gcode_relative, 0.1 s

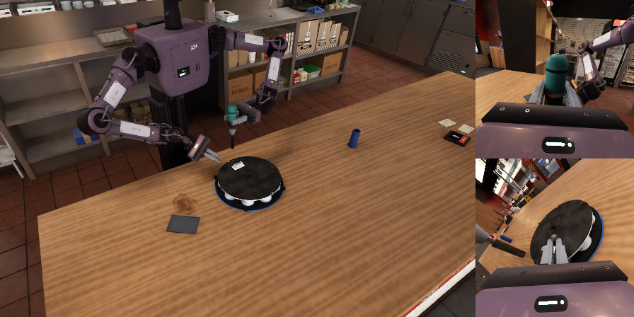R 445 -117 111, 86 37 -35, 11 -82 -57, 5. L 441 -37 272, -7 -100 5, -100 7 0, 36. Base. Camera 1197 -748 928, -55 54 -64, 70 71 0

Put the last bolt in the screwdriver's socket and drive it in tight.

T1 G91 G1 X-2.9 Y6.3 Z-1.1 A-2.4 B-2.5 C2.5 S0.0
T2 G91 G1 X0.1 Y0.3 Z-0.2 A0.0 B0.0 C0.0 S1.0
